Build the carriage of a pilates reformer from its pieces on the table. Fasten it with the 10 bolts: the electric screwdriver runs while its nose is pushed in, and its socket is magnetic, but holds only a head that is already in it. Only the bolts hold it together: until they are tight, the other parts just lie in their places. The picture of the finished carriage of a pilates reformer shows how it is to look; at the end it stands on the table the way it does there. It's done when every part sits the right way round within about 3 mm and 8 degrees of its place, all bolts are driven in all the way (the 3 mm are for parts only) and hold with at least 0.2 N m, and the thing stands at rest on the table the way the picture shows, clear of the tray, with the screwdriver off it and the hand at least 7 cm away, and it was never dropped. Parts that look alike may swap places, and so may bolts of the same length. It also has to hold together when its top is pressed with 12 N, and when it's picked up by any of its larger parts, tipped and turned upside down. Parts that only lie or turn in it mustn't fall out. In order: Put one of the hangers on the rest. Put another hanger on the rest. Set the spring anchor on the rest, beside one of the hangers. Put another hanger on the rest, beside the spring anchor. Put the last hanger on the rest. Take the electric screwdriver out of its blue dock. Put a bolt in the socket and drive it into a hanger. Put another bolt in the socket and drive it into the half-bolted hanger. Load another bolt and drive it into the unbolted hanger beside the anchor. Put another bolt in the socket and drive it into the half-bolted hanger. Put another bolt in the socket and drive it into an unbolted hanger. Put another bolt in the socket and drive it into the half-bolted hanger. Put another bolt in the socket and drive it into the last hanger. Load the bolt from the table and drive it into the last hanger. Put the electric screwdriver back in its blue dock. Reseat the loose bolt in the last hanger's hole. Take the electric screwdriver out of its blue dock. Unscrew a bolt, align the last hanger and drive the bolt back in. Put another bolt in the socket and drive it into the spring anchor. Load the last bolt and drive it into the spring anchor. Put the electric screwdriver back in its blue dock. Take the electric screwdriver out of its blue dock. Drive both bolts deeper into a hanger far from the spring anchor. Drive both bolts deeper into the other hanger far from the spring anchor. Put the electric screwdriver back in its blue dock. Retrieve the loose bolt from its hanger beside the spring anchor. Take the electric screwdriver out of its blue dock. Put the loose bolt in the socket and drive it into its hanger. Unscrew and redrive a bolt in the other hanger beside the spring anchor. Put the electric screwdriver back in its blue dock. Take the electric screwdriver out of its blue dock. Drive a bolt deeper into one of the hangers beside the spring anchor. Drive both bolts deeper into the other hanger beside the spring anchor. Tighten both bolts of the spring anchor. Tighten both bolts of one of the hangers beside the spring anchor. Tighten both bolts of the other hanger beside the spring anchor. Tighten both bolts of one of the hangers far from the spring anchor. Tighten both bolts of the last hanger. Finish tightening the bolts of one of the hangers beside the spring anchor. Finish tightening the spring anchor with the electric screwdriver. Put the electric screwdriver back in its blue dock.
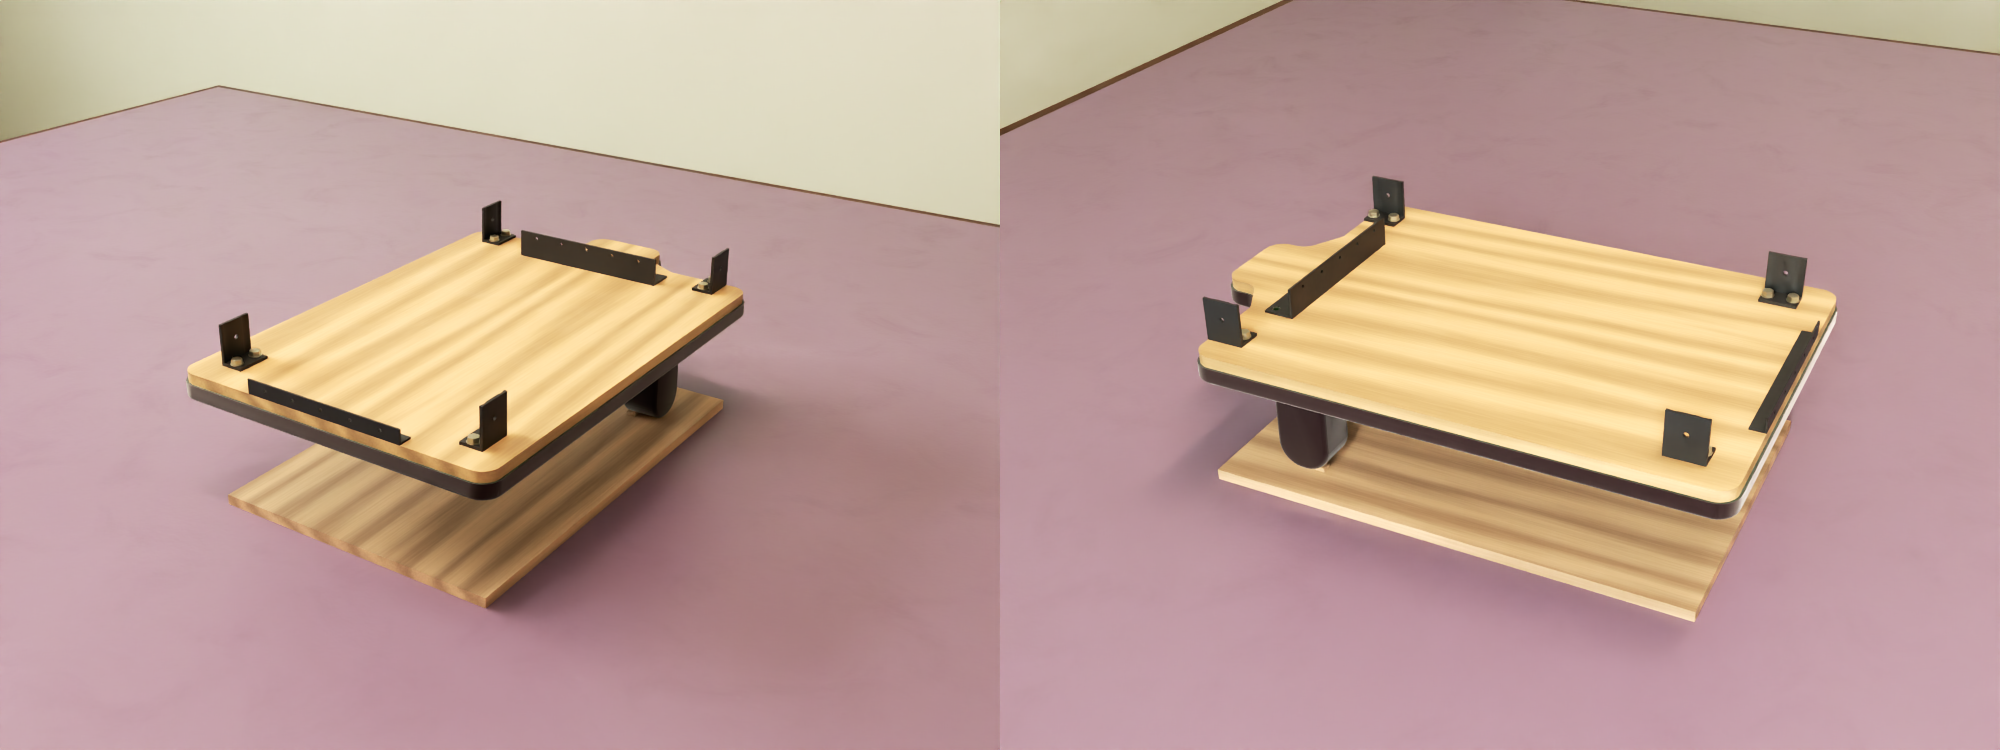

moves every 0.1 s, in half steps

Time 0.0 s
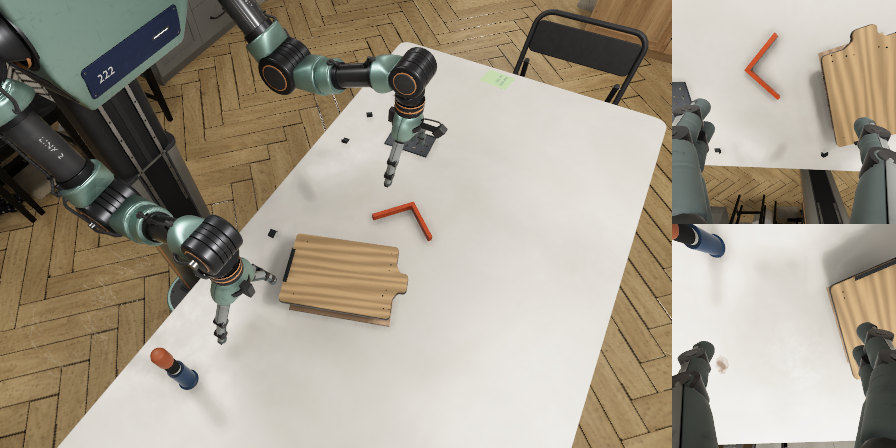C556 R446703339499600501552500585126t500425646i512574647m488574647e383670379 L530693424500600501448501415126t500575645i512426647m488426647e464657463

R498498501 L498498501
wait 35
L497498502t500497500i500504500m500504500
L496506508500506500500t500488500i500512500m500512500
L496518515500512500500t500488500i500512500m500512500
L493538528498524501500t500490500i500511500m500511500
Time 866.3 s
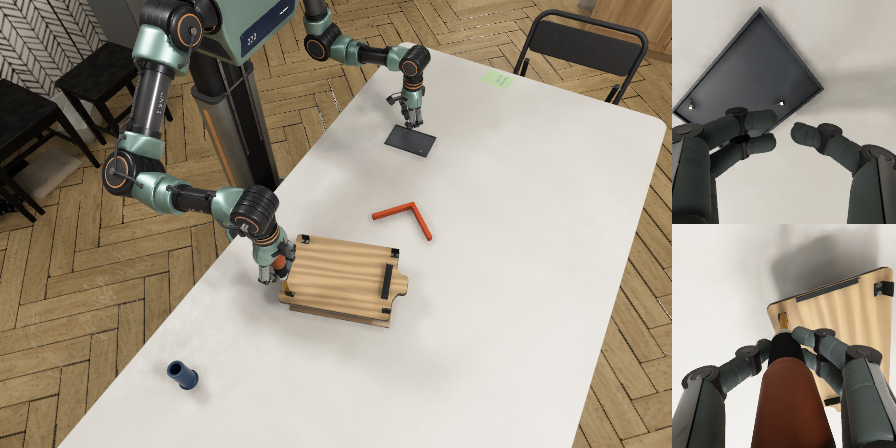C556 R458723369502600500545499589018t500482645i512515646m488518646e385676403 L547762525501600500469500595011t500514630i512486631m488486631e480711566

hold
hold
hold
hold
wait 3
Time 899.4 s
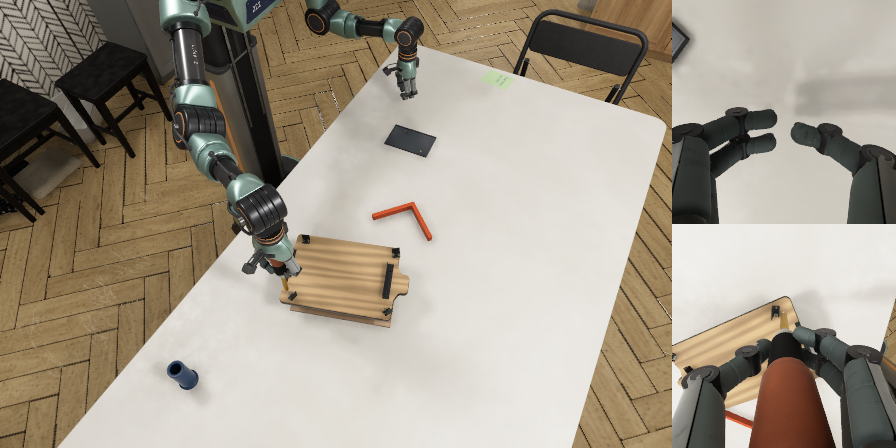C556 R459718367497600502415497552019t500482645i512516646m488518646e416671432 L546762560501600500469500595011t500514630i512486631m488486631e479711602

hold
hold
hold
hold
hold
hold
hold
hold
hold
hold
hold
hold
hold
hold
Ri500476489
hold
hold
hold
hold
hold
hold
hold
hold
hold
hold
hold
hold
Rm500472486
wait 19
R500496503
R500502503
R501510504
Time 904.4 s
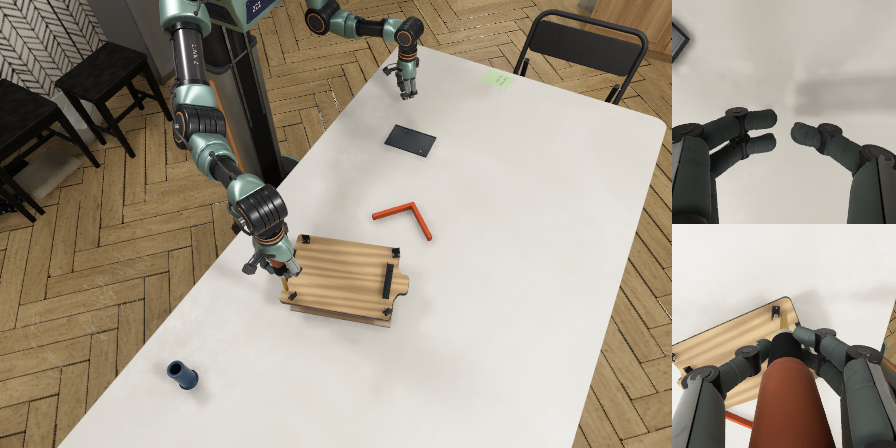C556 R459718367497600502415497552019t500482645i512516646m488518646e416671432 L546762560501600500469500595011t500514630i512486631m488486631e479711602

R499514506
R498514504
R498506504
hold
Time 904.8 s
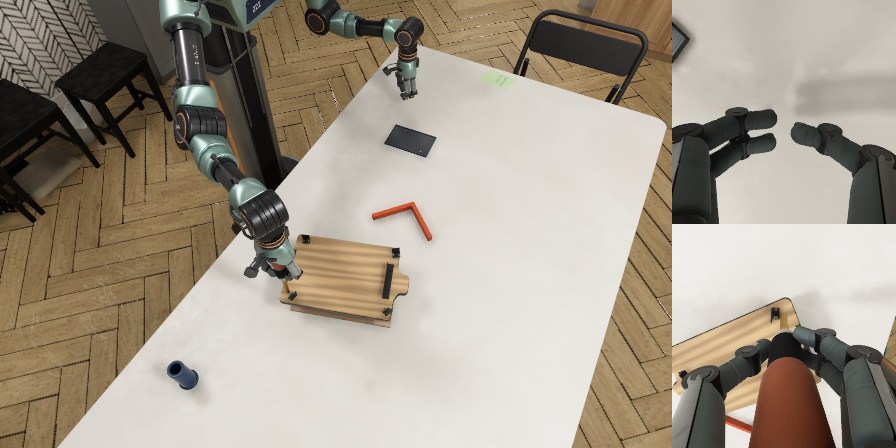C556 R459722367497600502415497552019t500482645i512516646m488518646e416672432 L546762560501600500469500595011t500514630i512486631m488486631e479711602

hold
hold
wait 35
R500496503
R500498503
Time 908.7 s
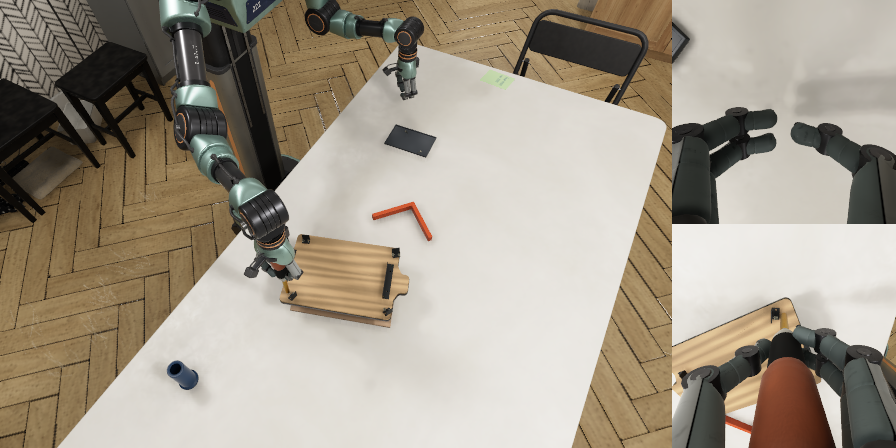C556 R459722367497600502415497552019t500482645i512516646m488518646e416672432 L546762560501600500469500595011t500514630i512486631m488486631e479711602

R500498503
R500498503
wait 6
R498496504
hold
hold
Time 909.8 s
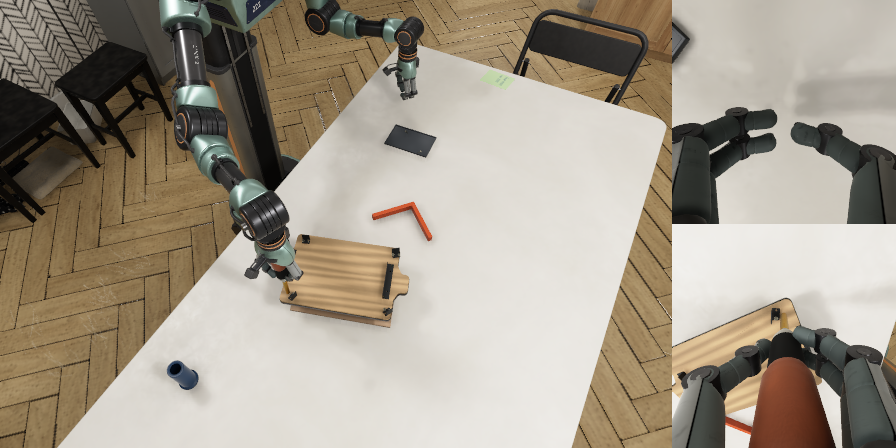C556 R459722367497600502415497552019t500482645i512516646m488518646e417672432 L546762560501600500469500595011t500514630i512486631m488486631e479711602

R500496503
hold
hold
hold
hold
R498496504
hold
hold
R500496503
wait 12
R498496504
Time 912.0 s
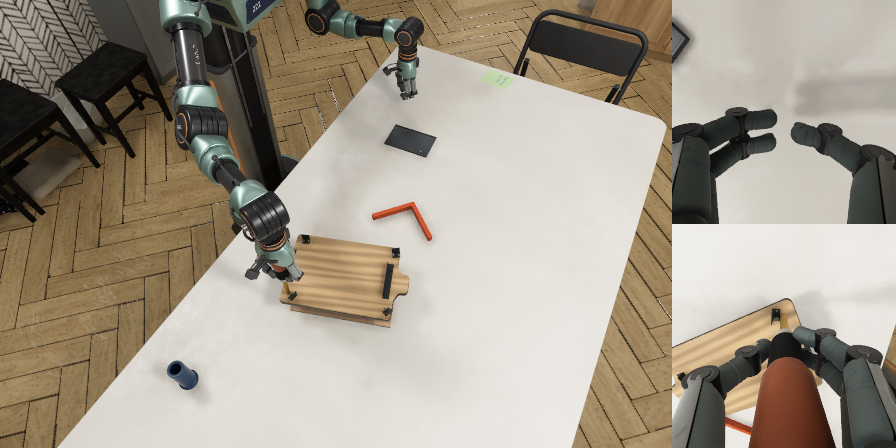C556 R459723367497600502415497552019t500482645i512516646m488518646e417672432 L546762560501600500469500595011t500514630i512486631m488486631e479711602

hold
hold
R500496503
hold
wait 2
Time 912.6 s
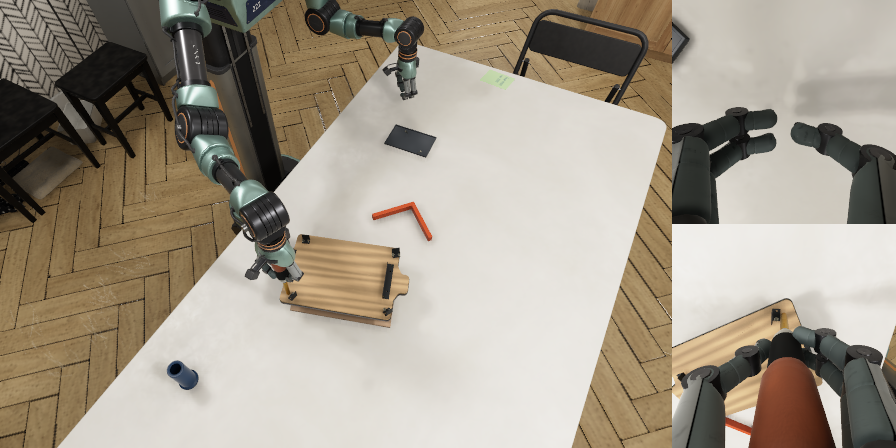C556 R459723367497600502415497552019t500482645i512516646m488518646e417672432 L546762560501600500469500595011t500514630i512486631m488486631e479711602

hold
R498498504
hold
hold
hold
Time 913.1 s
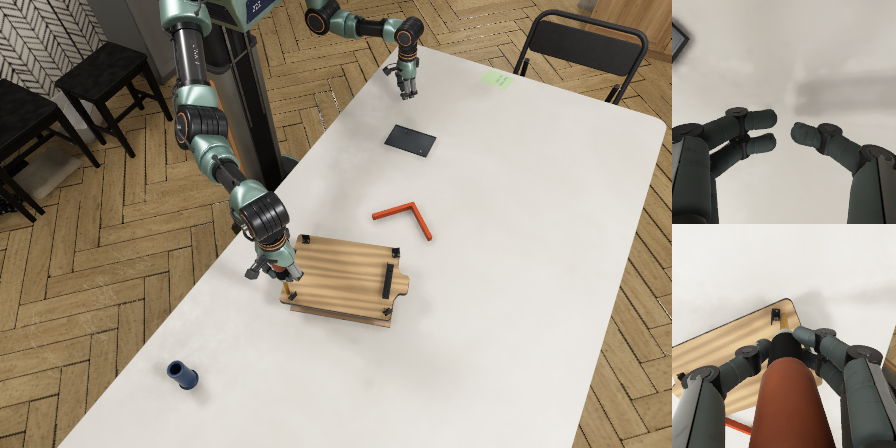C556 R459723367497600502415497552019t500482645i512516646m488518646e417672433 L546762560501600500469500595011t500514630i512486631m488486631e479711602

hold
hold
R498498504500488500500
R499498506500454500500
R501498504500422500500
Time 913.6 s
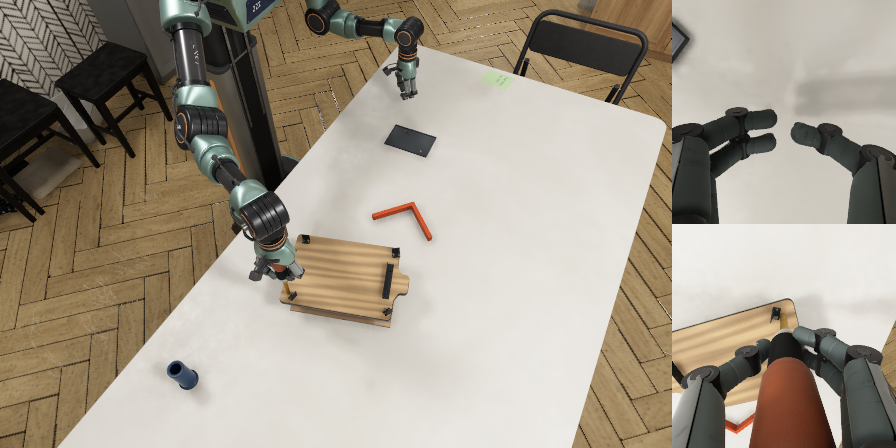C556 R460723367497600501406497534019t500481645i512516646m488518646e417672433 L546762560501600500469500595011t500514630i512486631m488486631e479711602

R501498504500404500500
R500498503500412500500
R498498504500448500500
R498498504500482500500
